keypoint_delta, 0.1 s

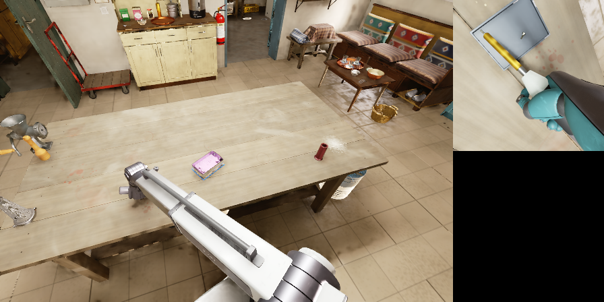R -436 869 559, -49 60 63, 14 77 -63, 0, tips 37 65 102, 19 31 76, 6 29 74, -8 25 72, -21 28 72. Base. Camera 904, 0 73 68, 100 0 0

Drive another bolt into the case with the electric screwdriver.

R503499501498501498498501498t497510494i500499477m500501489r500502481l503500474 B500500500
